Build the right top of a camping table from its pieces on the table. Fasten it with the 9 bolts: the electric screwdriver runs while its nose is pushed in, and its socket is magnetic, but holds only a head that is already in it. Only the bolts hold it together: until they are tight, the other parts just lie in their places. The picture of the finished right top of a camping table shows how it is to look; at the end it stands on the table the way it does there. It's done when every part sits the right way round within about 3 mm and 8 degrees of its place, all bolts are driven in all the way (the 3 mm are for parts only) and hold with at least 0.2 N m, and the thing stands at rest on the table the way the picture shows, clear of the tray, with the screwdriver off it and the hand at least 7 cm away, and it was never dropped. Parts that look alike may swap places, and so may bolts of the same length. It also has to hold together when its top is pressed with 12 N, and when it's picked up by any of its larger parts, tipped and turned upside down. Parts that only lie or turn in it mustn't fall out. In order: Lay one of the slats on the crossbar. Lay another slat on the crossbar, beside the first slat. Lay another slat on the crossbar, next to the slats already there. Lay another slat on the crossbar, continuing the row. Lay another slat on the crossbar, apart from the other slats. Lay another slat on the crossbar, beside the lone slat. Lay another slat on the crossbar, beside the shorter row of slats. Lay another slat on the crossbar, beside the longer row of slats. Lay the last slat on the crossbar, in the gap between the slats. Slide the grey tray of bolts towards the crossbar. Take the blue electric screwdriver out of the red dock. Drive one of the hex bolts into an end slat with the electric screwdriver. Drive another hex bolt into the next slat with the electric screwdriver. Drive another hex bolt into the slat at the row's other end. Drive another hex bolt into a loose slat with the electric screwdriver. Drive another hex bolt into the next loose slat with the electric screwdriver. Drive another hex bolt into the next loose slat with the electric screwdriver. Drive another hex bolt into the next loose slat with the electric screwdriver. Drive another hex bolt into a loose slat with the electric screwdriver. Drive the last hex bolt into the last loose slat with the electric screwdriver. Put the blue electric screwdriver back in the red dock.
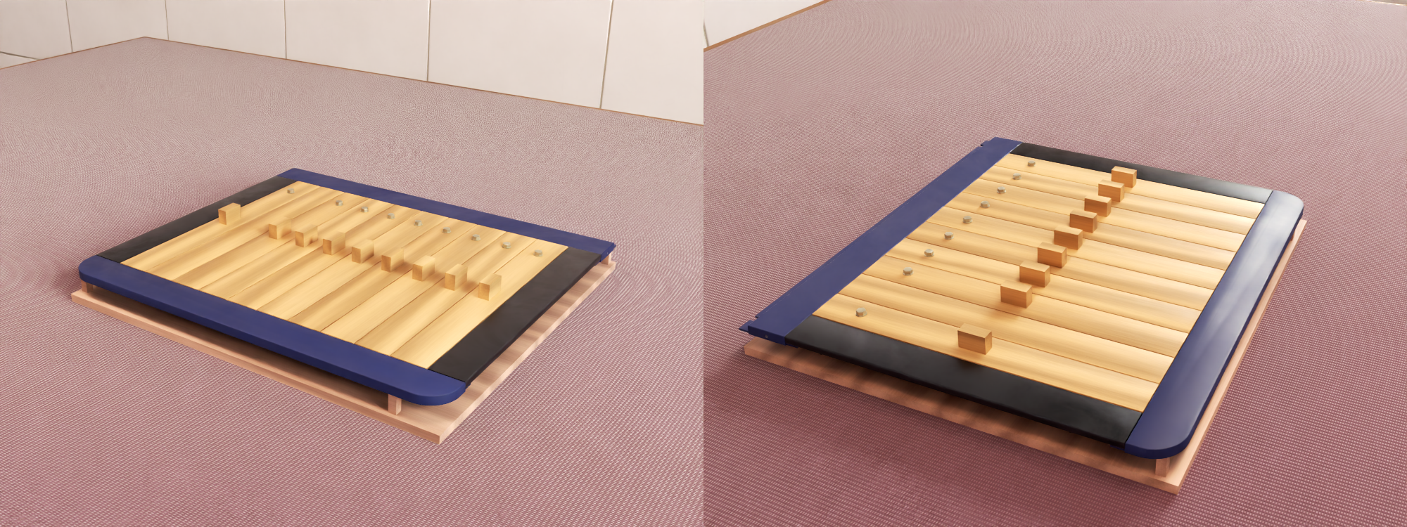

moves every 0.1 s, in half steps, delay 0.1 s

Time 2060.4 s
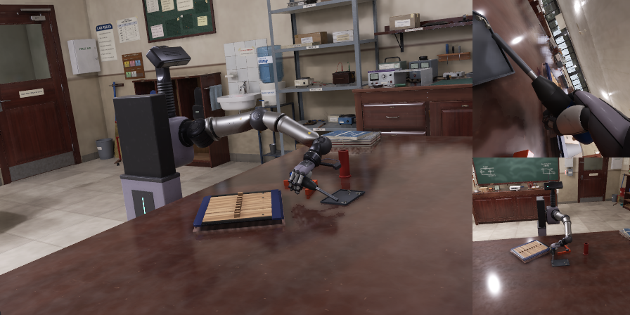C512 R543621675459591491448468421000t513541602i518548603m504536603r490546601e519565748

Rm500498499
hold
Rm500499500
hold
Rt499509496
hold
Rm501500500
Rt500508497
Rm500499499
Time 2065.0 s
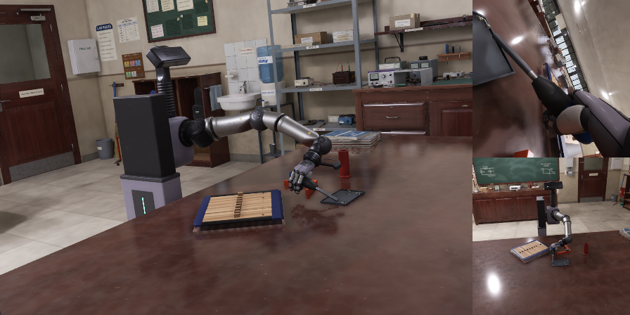C512 R543621675459591491448468421000t513541602i518548603m503535602r490546601e519565748

Rm500501501
Rm501500500
Rm500497498
hold
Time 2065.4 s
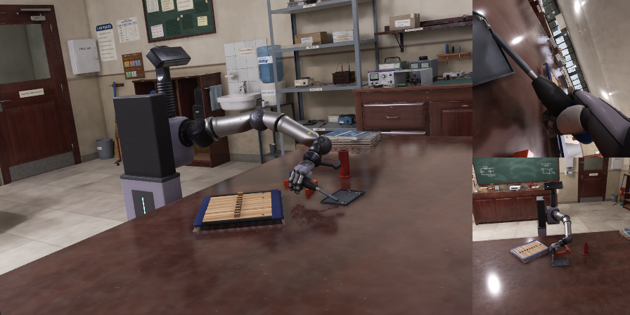C512 R543621675459591491448468421000t513541602i518548603m504536603r490546601e519565748

hold
Rm500500501
Rt500509496m500501501
hold
Rm501499499
Rm501498499
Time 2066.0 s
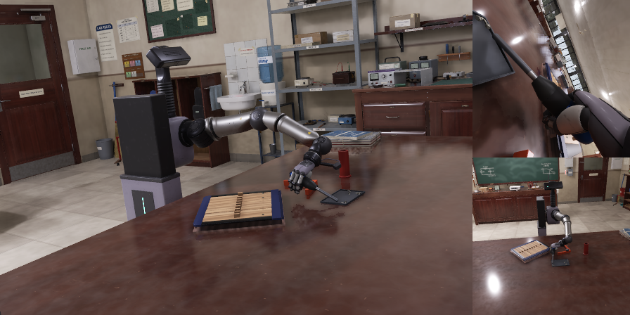C512 R543621675459591491448468421000t513541602i518548603m503536603r490546601e519565748

hold
Rm500496498
hold
hold
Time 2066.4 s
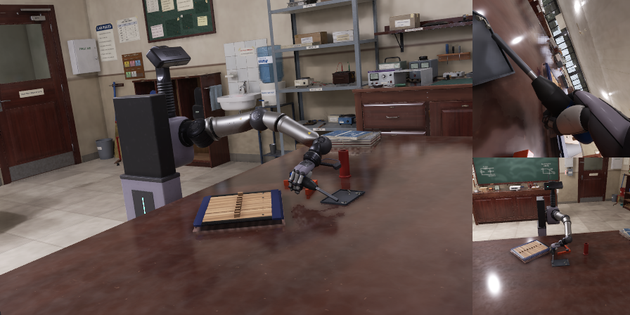C512 R543621675459591491448468421000t513541602i518548603m504536603r490546601e519565748

Rm501500500
Rm500501501
Rm501500500
Rm500497498
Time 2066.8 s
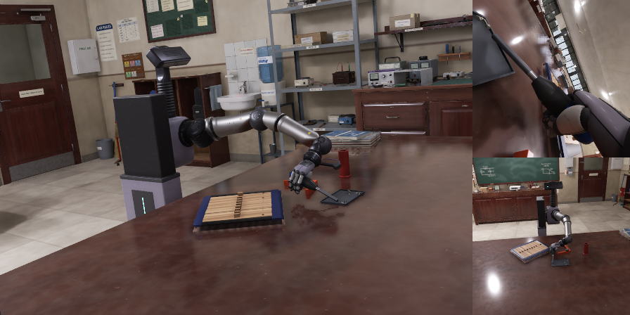C512 R543621675459591491448468421000t513541602i518548603m504536603r490546601e519565748

hold
hold
Rm501500501
hold
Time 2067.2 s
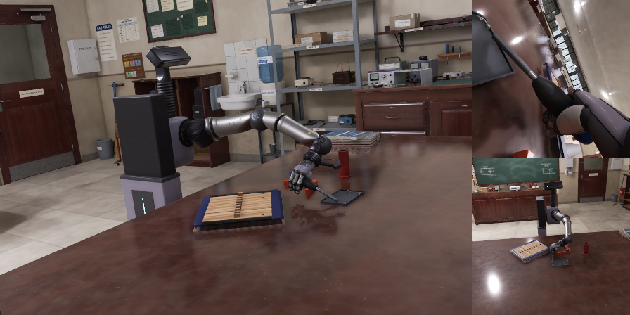C512 R543621675459591491448468421000t513541602i518548603m503535602r490546601e519565748

hold
Rm500496498
Rm500495497
Rm500496498
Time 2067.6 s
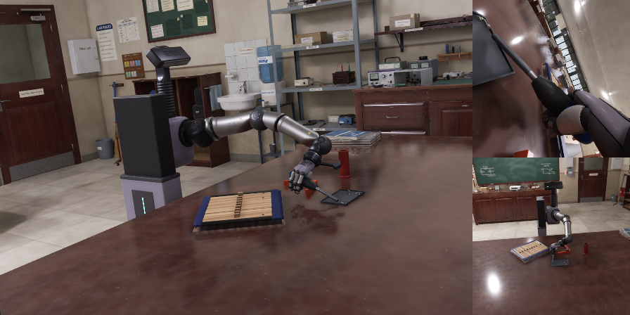C512 R543621675459591491448468421000t513541602i518548603m504536604r490546601e519565748

Rm501499500
Rm500498499
Rm501500500
Rm500497498
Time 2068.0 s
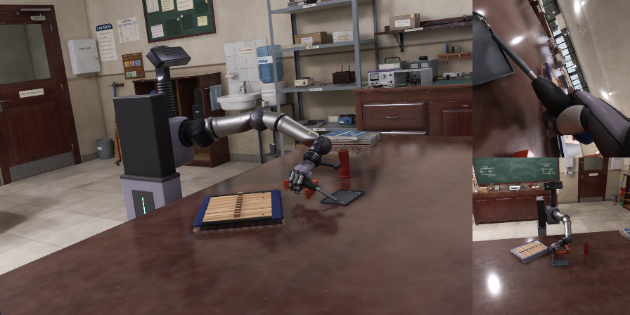C512 R543621675459591491448468421000t513541602i518548603m504536604r490546601e519565748

hold
hold
Rm501500500
hold
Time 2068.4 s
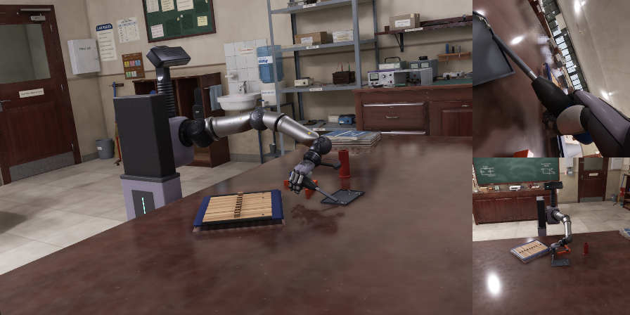C512 R543621675459591491448468421000t513541602i518548603m503535603r490546601e519565748

hold
Rm500496498
Rm500495497
Rm500496498
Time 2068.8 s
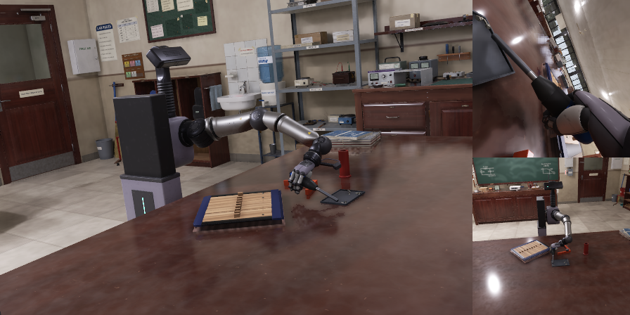C512 R543621675459591491448468421000t513541602i518548603m504536603r490546601e519565748

Rm501499500
Rm500496498
hold
Rm500495497
Rm500495497
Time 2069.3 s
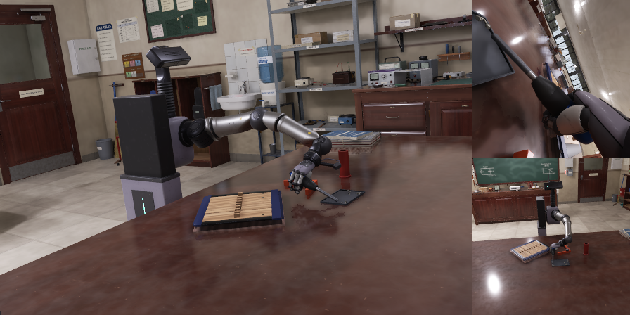C512 R543621675459591491448468421000t514540602i518548603m504535603r490546601e519565748

hold
Rm500497498
Rm500498498
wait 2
Rm500500501
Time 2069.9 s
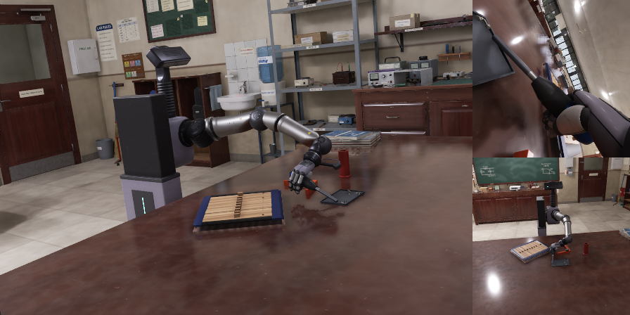C512 R543621675459591491448468421000t513541602i518548603m503535602r490546601e519565748

Rm500501501
hold
Rm501499500
Rm501498499
hold
Rm500495497
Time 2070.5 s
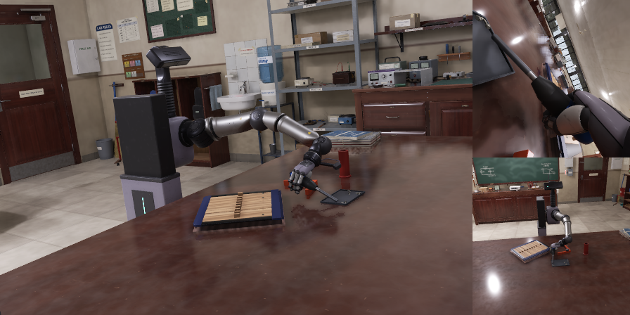C512 R543621675459591491448468421000t514541602i518548603m504536603r490546601e519565748

hold
Rm500495497
hold
Rm500497498
Rm500499499
hold
Rm500499500
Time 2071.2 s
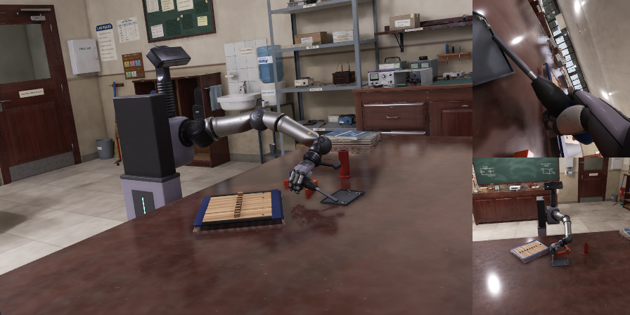C512 R543621675459591491448468421000t513541602i518548603m504535602r490546601e519565748

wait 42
R501486502501496502500
R507472500500490504500
R515448498503480510500
R520426495506470515500
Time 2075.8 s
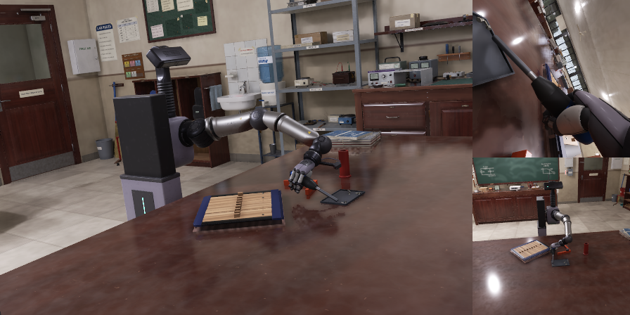C512 R544620675458590490449468420000t513541602i518548603m503535603r490546601e519565748

R525406495509464520500e502472520
R524394493510460525500
R525384490509460527500
R523378489507460528500
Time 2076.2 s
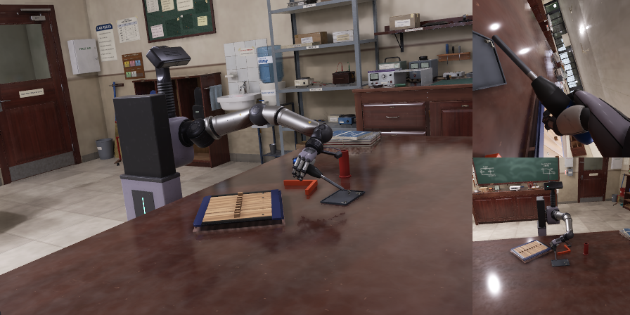C512 R547607674451586486468467411000t513541602i518548603m503535603r490546601e519560751

R522370487503462529500
R523366489500462528500
R530380492497462527500
R541404495494460526500
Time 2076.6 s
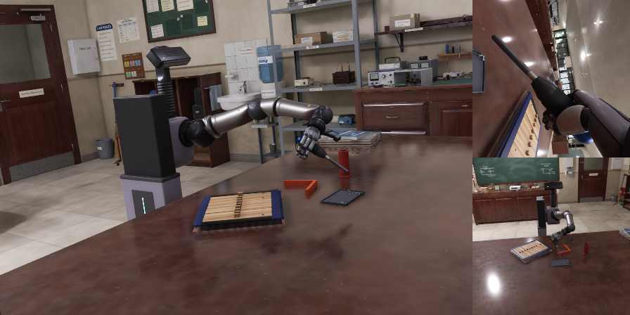C512 R551588672442578477494467406000t513541602i518548603m503535603r490546601e518554752

R546436496492460526500
R550462499490460527500
R548478500491460528500
R547488501491460528500m501498499
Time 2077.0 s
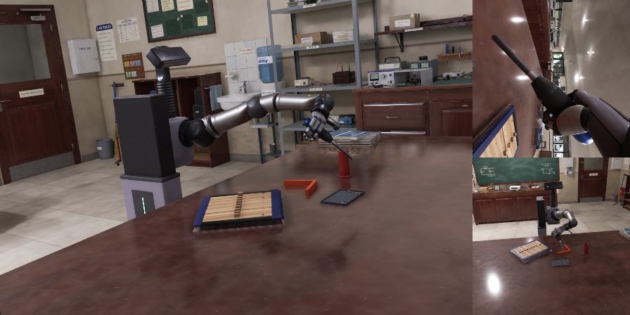C512 R558575670438568461520465408000t513541602i518548603m503535603r490546601e518553753

R545494502492462530500
R543496503494462529500m500497498
R541500504495462531500m500494496
R540502502495464531500m500495497
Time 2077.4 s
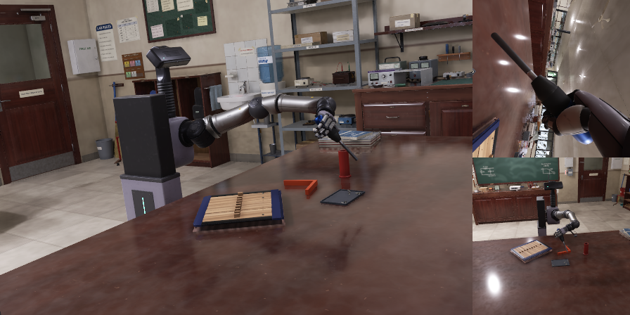C512 R566574670437555444545467417000t514540602i518548603m504535603r490546601e519555756

R539504503493464532500m501500500
R539508503494464534500m500499499
R535510505494464534500m500497498
R534510506495466535500
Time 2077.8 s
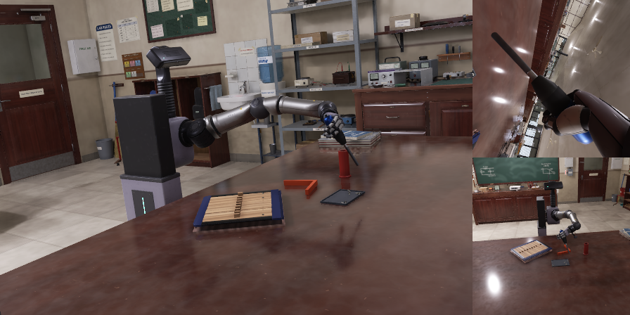C512 R573575670441541430566474429000t514541602i518548603m504535602r490546601e520555759

R532512507495468535500m500499500
R531514510493468536500m500497499
R528514509493468536500
R528516509496468537500m500499499
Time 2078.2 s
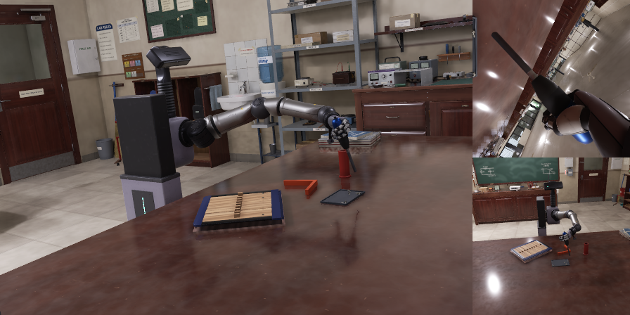C512 R578577670448527419582487444000t514541602i518548603m504534602r490546601e521556762

R526522508497472534500m500498499
R522534506496476530500e502508496
R515542505498482520500m500500501
R507546505m500502501e500510488
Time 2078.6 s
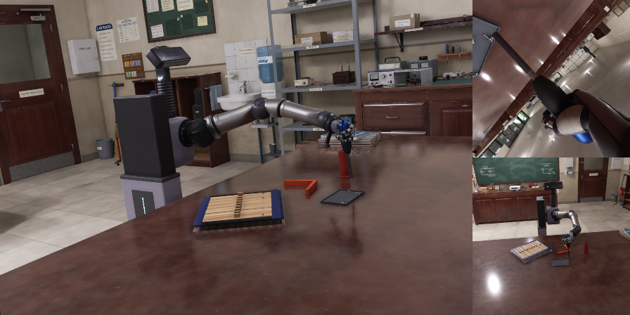C512 R583581671458515411591503458000t513541602i518548603m504534602r490546601e522556764

R502536503m500501501
Rm500499500
hold
hold
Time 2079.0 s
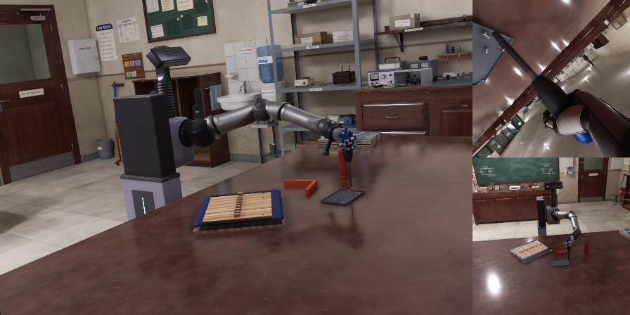C512 R584588672461512409592507462000t513541602i518548603m504535603r490546601e522558763

R498498504502500499500m501500500
hold
hold
Rm500496498
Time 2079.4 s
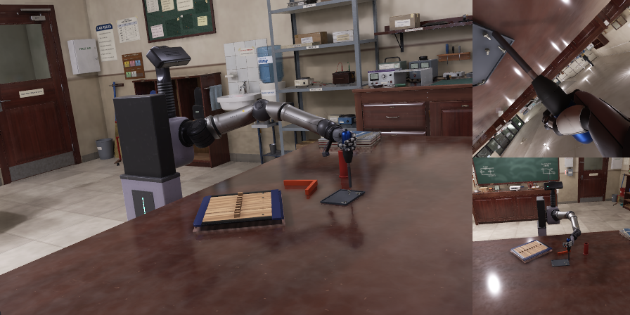C512 R584588672461512409592507462000t514541602i518548603m504535603r490546601e522558763

Rm500495497
hold
Rm500498499
Rm500500501
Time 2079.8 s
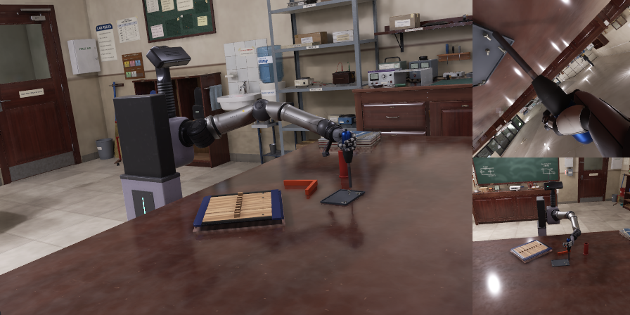C512 R584588672461513409592507462000t513541602i518548603m504534602r490546601e522558763

hold
hold
Rm500499499
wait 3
Rm500500501
hold
hold
Rm500499499
hold
hold
Rm500501501
hold
hold
Rm500499500
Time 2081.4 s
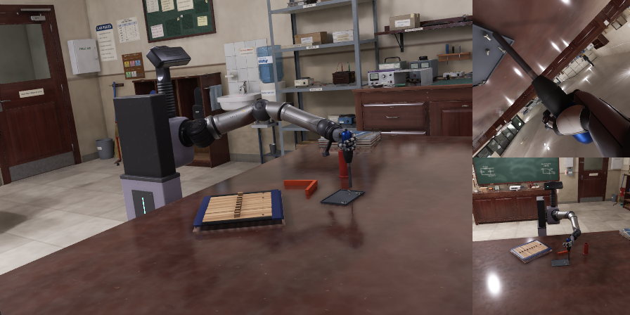C512 R584588672461513409592507462000t513541602i518548603m503536603r490546601e522558763

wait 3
Rm501500500
hold
hold
Rm500496498
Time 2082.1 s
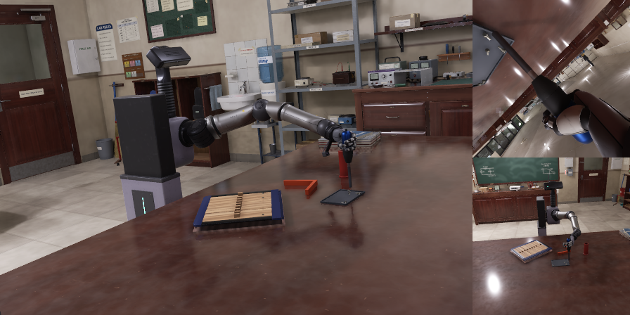C512 R584588672461513409592507462000t513541602i518548603m504536603r490546601e522558763

Rm500496497
Rm500495497
Rm500495497
Rm500497498
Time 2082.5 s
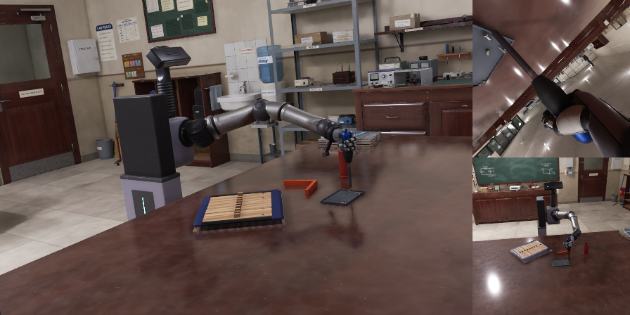C512 R584588672461513409592507462000t514540602i518548603m504535602r490546601e522558763

Rm500499499
Rm500501501
hold
hold
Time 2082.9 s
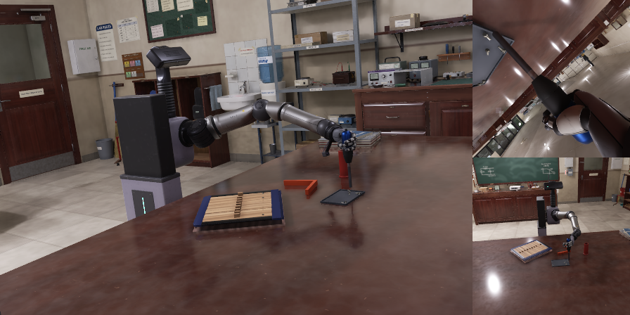C512 R584588672461513409592507462000t513541602i518548603m504535602r490546601e522558763

Rm500499500
Rm500498499
hold
Rm500499500
Rm500501501
hold
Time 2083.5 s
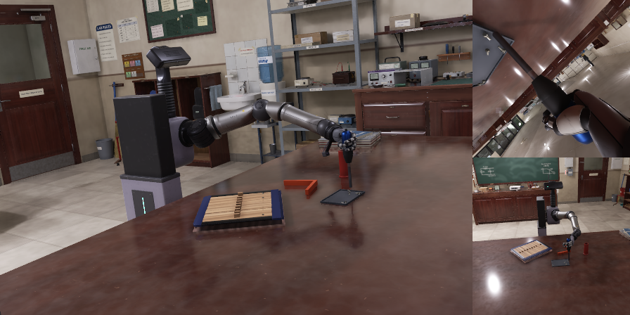C512 R584588672461513409592507462000t513541602i518548603m503535603r490546601e522558763

hold
Rm500499500
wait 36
R500498500498500501500
R502500499496500500500
